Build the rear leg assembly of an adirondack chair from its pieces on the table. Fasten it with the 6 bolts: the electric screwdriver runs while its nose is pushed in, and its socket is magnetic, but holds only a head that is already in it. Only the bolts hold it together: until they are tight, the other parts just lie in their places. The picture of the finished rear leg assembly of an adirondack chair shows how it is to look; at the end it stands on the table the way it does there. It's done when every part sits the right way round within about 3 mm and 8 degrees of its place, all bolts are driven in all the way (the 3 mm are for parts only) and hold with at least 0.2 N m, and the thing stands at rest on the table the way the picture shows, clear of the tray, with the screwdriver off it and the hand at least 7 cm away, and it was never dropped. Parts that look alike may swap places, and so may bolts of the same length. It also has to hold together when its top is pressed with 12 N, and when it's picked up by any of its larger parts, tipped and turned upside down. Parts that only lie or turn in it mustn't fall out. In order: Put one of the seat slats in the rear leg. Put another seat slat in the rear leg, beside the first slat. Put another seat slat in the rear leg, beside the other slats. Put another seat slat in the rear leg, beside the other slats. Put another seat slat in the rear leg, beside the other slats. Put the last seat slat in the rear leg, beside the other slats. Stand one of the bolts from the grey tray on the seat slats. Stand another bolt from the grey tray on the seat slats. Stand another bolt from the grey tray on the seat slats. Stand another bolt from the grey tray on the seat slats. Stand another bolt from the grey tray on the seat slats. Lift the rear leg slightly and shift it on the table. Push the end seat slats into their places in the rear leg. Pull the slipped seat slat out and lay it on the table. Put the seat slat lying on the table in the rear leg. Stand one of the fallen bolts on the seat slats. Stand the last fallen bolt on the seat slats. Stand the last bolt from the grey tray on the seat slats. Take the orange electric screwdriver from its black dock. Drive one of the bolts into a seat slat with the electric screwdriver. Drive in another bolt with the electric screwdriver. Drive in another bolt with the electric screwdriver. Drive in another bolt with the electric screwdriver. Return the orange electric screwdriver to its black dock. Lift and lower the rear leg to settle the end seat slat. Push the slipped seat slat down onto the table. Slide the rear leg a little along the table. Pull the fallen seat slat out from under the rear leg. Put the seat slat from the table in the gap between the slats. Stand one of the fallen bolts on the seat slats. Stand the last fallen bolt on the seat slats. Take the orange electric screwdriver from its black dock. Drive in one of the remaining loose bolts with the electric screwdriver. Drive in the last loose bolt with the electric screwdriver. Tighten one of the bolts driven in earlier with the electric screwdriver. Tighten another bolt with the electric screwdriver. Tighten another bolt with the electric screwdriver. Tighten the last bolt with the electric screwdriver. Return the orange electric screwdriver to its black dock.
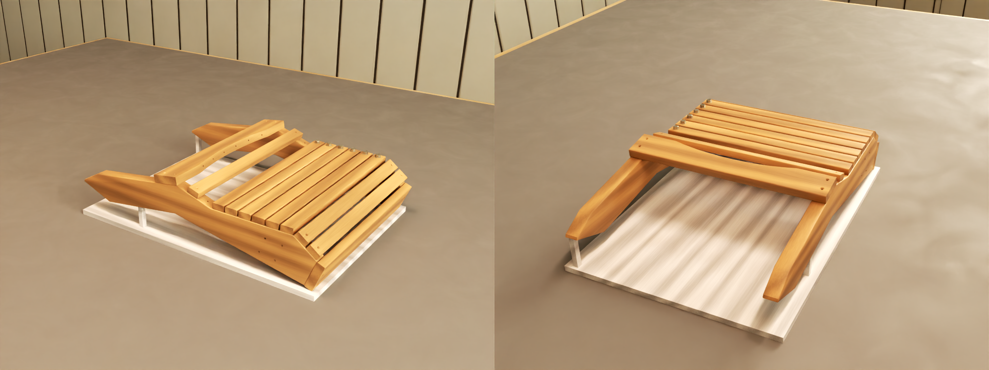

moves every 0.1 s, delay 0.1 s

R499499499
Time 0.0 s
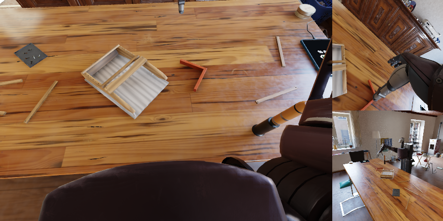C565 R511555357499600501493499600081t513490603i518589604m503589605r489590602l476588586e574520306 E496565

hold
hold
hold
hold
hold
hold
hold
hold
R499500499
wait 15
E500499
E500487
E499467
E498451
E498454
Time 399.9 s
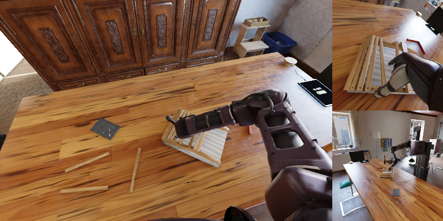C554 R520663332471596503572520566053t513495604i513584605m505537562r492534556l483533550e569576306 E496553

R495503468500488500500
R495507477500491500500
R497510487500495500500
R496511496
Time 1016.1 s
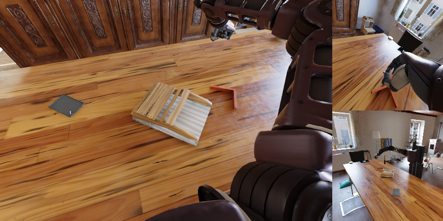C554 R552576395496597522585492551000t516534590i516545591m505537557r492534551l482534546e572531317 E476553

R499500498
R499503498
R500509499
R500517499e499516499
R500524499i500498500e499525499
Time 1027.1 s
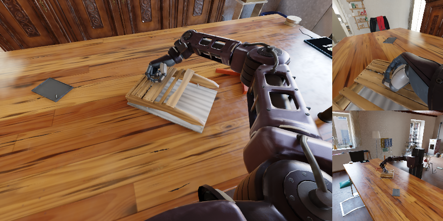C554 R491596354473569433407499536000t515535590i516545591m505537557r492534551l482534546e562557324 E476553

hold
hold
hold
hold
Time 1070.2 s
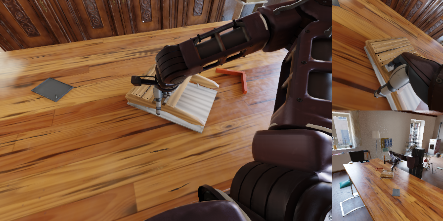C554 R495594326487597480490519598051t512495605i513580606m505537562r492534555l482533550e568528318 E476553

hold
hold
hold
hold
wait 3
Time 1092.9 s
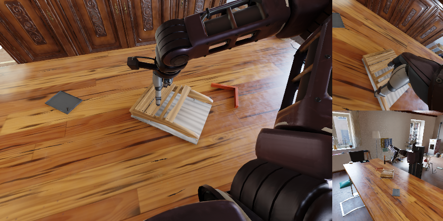C554 R496582326487597480490519598051t512495605i513580606m505537562r492534555l482533550e570521314 E476553

B498459520
B497451524
B497446527
B497441530
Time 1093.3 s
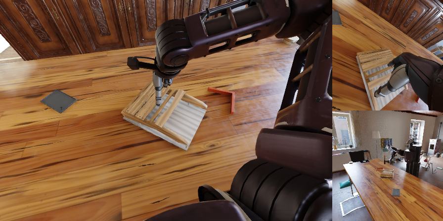C554 R495582326487597480490519598051t512495605i513580606m505537562r492534555l482533550e568521313 E476553

B497438531
B496436532
B496435532
B497438531
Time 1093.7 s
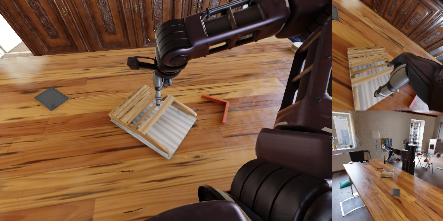C554 R495582326487597480490519598051t512495605i513580606m505537562r492534555l482533550e568521313 E476553

B497440530
B497445527
B497450525
B498457521
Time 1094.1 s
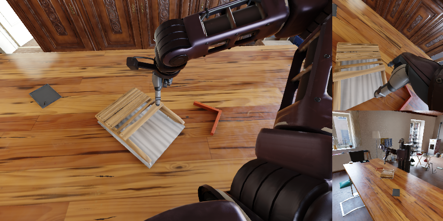C554 R495582326487597480490519598051t512495605i513580606m505537562r492534555l482533550e567521313 E476553

B498465518
B498475513
B499485508
hold
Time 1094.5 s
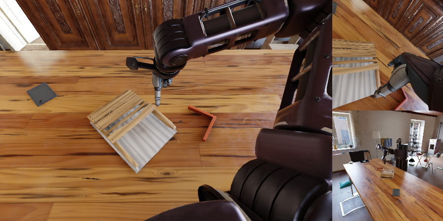C554 R495582326487597480489519598051t512495605i513580606m505537562r492534555l482533550e568521314 E476553

hold
hold
hold
hold
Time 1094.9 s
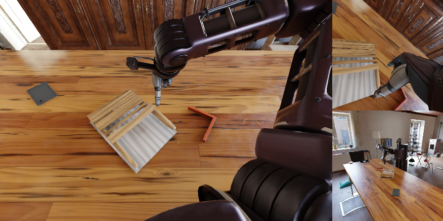C554 R495582326487597480490519598051t512495605i513580606m505537562r492534555l482533550e570521315 E476553

hold
hold
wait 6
Rt500499500m500500502r500500501
Rt500498500i502506499m499502515r500499508l501499502
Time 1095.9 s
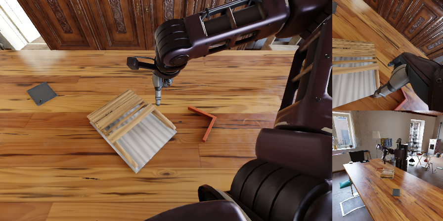C554 R495582326487597480490519598051t512495605i513580606m505537562r492534555l482533550e570521314 E476553

Rt500496499i504508498m498518534r499504528l501498517
Rt500496499i504508498m498538540r498531545l498516537
Rt500496499i503506498m499546528r497553538l493544537
Rm500538510r498553519l493555519
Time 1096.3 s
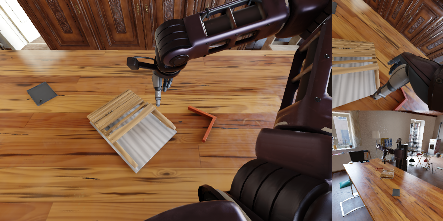C554 R495582326487597480490519598069t512491604i516586605m503560601r490546593l482536578e570521314 E476553

Rm500521500r500530503l495538502
Rm500509499r501512498l500519494
Rl500507496
hold
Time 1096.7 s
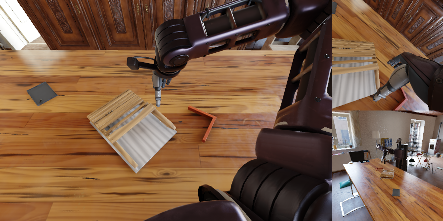C554 R495582326487597480490519598081t512490603i517586605m503589605r489588603l476585588e570521314 E476553

Rr500501500
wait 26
Rt500503501i500499500m500496500r500497500l500496502
Rt500510502i500494501m500498501r500493500l500497501
R499501500499501500500t501516504i500494502m500495501r500493500
R498502502497503500500t501534502i500485501m500490500r500493500l500499500
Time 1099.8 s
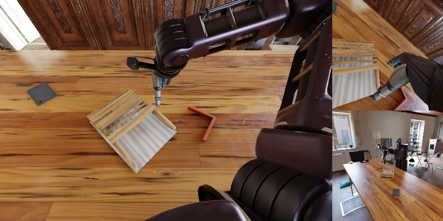C554 R495582326487597480490519598080t512492604i517582606m503587605r490587602l477581589e570521314 E476553

R498504505494505500500t503548495i500478500m500484500
R498506508491508500500t503543492i500479498m500487499r500497500
R498507510489511499500t499480498i501503498m500494500r500489500l499498501
R498509511487513499500i501518498m500505500r500498500l499501500
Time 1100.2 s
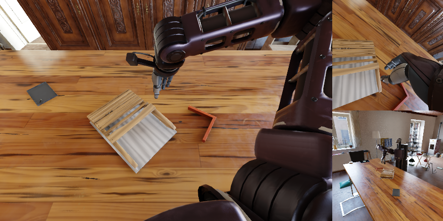C554 R495583328485595473496526596017t515537603i517560607m503573606r490580602l478578591e568522315 E476553

R498509512486513500500
R499510512486513501500
R499509512487514502500
R499510512487514502500
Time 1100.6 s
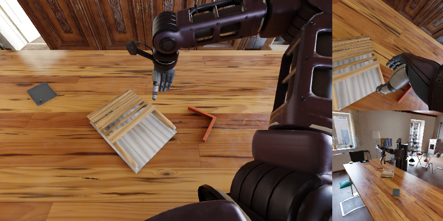C554 R494587332480589459512544589062t512503605i518577605m503577606r490577602l477578591e566525318 E476553

R498509512487513503500
R499509512486513503500
R499509511487514504500
R499509511487514505500
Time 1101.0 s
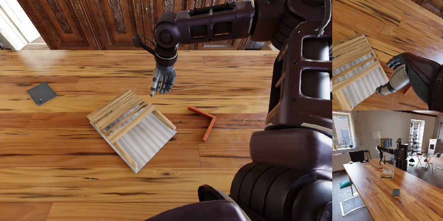C554 R493590337468579448525560576064t512502605i518578605m503578606r490578602l477579590e564529320 E476553

R499509511487513506500
R499509511487513506500
R499510511488514506500e500511503
R499510511489514507500
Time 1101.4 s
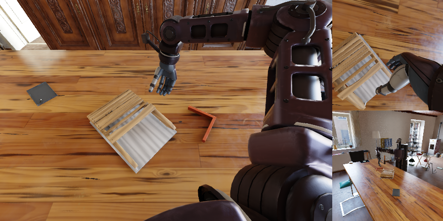C554 R492593342453566442533574558064t512502605i518578605m503578606r490578602l477579590e564535322 E476553

R499510511489513508500
R500510511489513508500
R499509510489514509500
R499509510490514509500
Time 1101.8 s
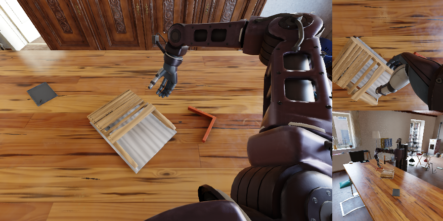C554 R492597347436552443534586539064t512502605i518578605m503578606r490578602l477579590e565540322 E476553

R500510509490513510500
R500511509491512510500
R499512508492511509500
R498514506494508507500
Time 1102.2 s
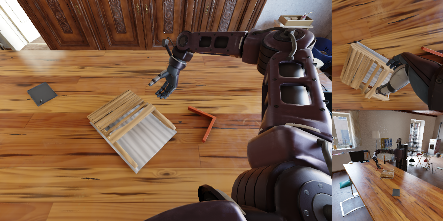C554 R491601351421535449528594521064t512502605i518578605m503578606r490578602l477579590e567547322 E476553

R498517504496503504500
R498518502498499502500
R497518500499497501500
R498516499500496500500
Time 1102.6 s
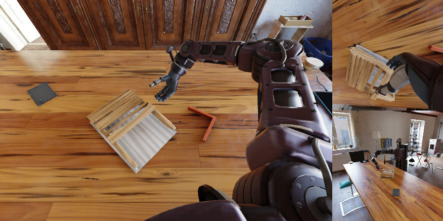C554 R490607354416526452522597513064t512502605i518578605m503578606r490578602l477579590e565553323 E476553

R499513498500497500500
R500507498500498500500
R500503498
hold
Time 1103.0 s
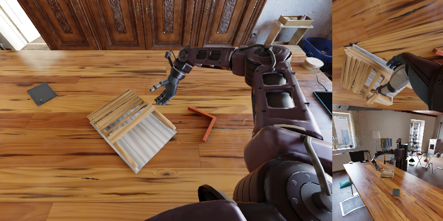C554 R490612353418525449521597514064t512502605i518578605m503578606r490578602l477579590e563556324 E476553

hold
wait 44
R500500499
R500502498500499500500
R500504498
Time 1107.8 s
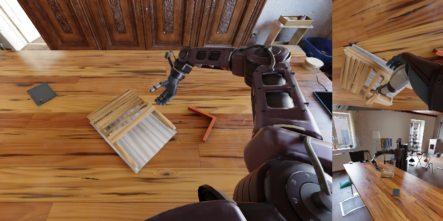C554 R490613353418525448521597514064t512502605i518578605m503578606r490578602l477579590e563556324 E476553

R499508497500498500500
R498511497500497500500e493504502
R498514497500496500500
R499513498500496499500
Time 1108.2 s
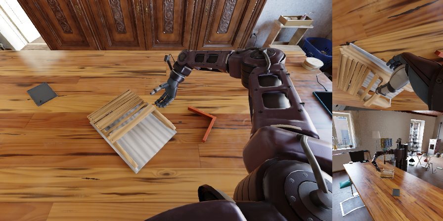C554 R490616353419525446521597514064t512502605i518578605m503578606r490578602l477579590e561558324 E476553

R498511496500496499500
R495506494500497500500
R494503492500497500500
R494502492500497500500
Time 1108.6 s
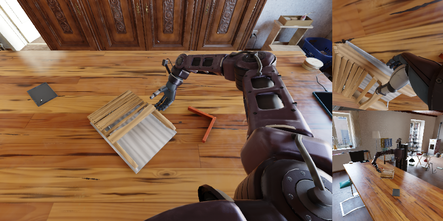C554 R489620351423525442520597515064t512502605i518578605m503578606r490578602l477579590e558561325 E476553

R496501494
R497500497
hold
hold
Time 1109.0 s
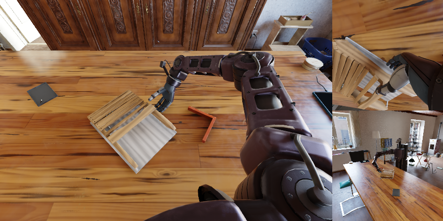C554 R488621350424525440520597515064t512502605i518578605m503578606r490578602l477579590e558561325 E476553

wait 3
R499500498500499500500
R497500496500498500500
R496501495
R495500495501498500500
R495500495501498500500
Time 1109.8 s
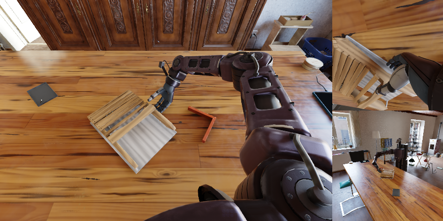C554 R487621349425525439519597515064t512502605i518578605m503578606r490578602l477579590e557561325 E476553

R495500494
R495500494
R496500494
R496500495
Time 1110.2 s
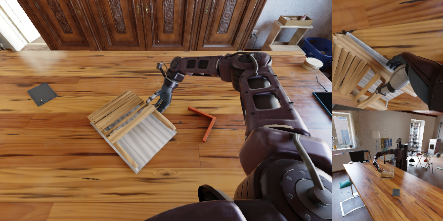C554 R485622347426525437519597516064t512502605i518578605m503578606r490578602l477579590e556561325 E476553

R496501495
R495501495
R495501494
R496501494
